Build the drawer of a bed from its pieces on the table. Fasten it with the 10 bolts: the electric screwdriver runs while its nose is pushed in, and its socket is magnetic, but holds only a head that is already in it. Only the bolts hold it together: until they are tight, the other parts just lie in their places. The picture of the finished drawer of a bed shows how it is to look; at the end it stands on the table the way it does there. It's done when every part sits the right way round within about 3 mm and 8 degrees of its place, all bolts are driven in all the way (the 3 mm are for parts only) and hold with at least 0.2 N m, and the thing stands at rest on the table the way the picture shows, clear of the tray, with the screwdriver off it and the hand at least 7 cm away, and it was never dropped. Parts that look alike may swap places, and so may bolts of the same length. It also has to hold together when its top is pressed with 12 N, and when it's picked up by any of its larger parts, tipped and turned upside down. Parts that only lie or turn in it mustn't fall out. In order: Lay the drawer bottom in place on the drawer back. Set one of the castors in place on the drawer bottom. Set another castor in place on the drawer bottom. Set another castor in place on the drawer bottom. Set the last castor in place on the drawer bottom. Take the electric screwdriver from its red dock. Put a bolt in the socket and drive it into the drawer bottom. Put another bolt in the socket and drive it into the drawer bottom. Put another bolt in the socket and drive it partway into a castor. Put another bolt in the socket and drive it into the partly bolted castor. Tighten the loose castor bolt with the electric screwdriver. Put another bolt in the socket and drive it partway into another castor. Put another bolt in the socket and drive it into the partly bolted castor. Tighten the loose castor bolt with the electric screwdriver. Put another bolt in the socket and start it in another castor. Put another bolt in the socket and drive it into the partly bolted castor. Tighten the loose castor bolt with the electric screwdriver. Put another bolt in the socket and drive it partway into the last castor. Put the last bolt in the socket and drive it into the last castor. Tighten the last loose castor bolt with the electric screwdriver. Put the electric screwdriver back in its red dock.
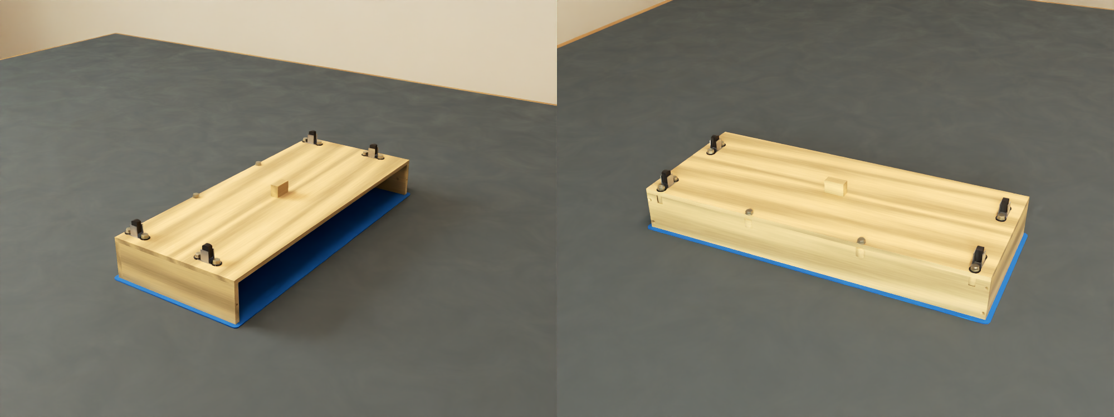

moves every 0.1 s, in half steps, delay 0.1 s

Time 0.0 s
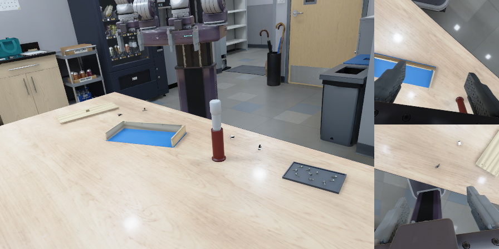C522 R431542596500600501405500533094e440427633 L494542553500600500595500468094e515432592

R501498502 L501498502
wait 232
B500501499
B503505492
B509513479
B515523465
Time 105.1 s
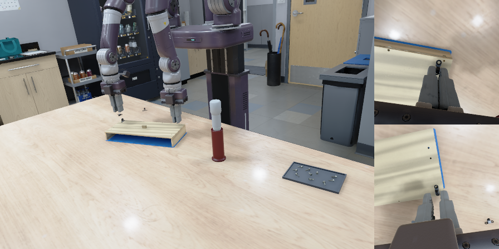C522 R416597541500600500408500539014e436481572 L480606516501600500592500461006e479479515

L509506500
L506504501
L504504500
hold
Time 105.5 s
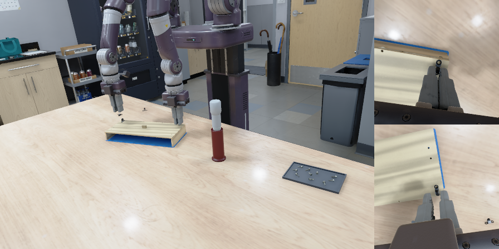C522 R416597541500600500408500539014e436481572 L481608515500600500592500461006e480481514

L502502501
L501504503
L501504503
L502502501
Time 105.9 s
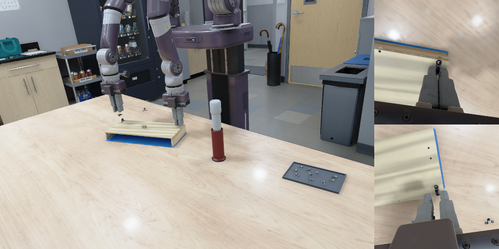C522 R416597541500600500408500539014e436481572 L482609515501600500592500461006e480482513

L501498503
hold
hold
hold
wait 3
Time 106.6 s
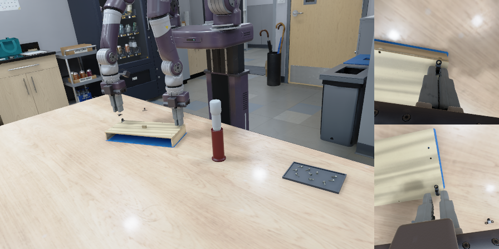C522 R416597541500600500408500539014e436481572 L482609515501600500592500461006e479482514

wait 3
L502498501
L501498498
L502498496
hold
hold
L502498501
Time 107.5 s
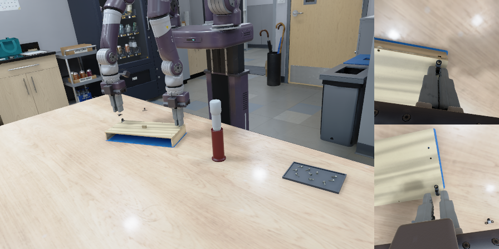C522 R416597541500600500408500539014e436481572 L482609514500600500592500461006e480482513

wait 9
L501498503
hold
hold
hold
hold
hold
hold
L501498503500500500508
hold
hold
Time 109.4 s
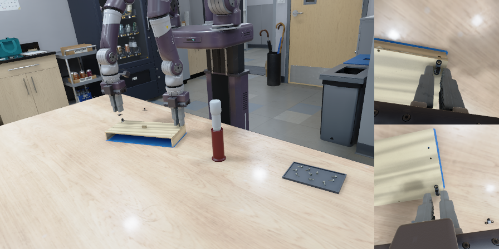C522 R416597541500600500408500539014e436481572 L482609515501600500592500461014e480482513

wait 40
R501498507500500500520 L500496500
R506500516500502500500 L499490502
R509500533500506500500 L499478502
R514498551500510500500 L500466500
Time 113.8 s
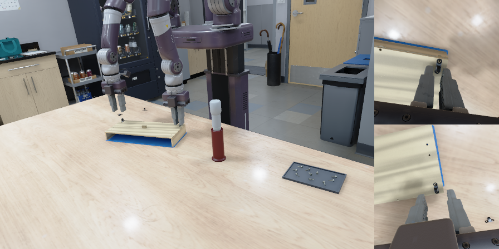C522 R417598543501600500408500540034e436480573 L482607515501600500592500461014e480481513

R520498569501514498500 L501460498
R523502586503518499500 L503460499
R524502593502520501500 L502466501
R523498593500522500500 L501476503
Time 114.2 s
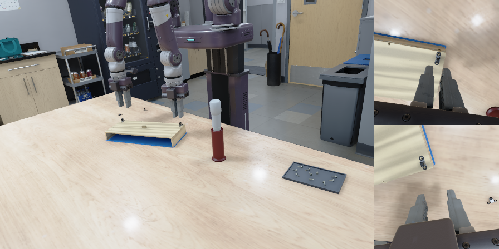C522 R421598559501600501414500550034e435476578 L482599514500600500592500461014e482473514

R522498590500524500500 L501486503
R521504592502524501500
R522504594502526501500e488498545
R523502597500530500500e501500564
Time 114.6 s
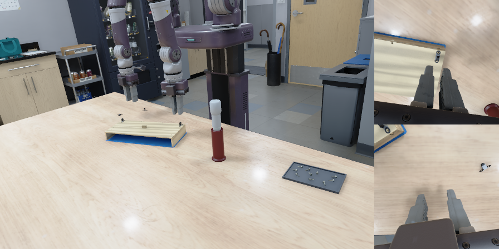C522 R425598579500600501424500565034e433472586 L482597514501600500592500461014e483470515

R522502590500532500500 Le498500499
R519502577500528500500
R513504557500522500500
R511504538502516501500
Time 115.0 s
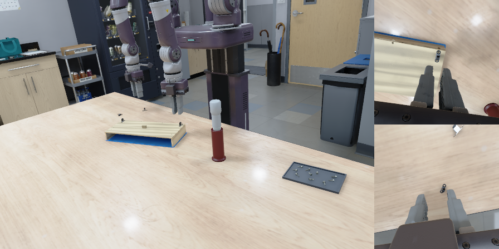C522 R430599598501600500440501580034e430472598 L482597514501600500592500461014e483469515

R506500520502510501500
hold
R501498503
hold
